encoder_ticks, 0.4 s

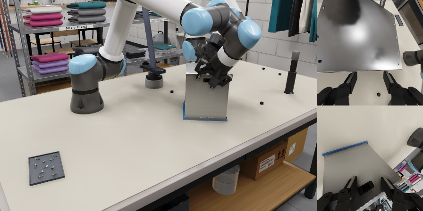R joints 15 27 80 68 75 -118, 486 -99 179, -67 8 -73, -60 -64 48, 60. L joints 18 -12 142 148 54 -10, 330 45 179, 7 -64 -76, -58 -65 49, 61. Camera 1220 -866 521, -74 54 -39, 59 81 0
2224,2360,2963,2822,2903,705,60,2248,1907,3660,3736,2662,1931,61

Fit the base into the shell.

2231,2362,2973,2823,2893,701,58,2251,1924,3660,3767,2663,1936,59
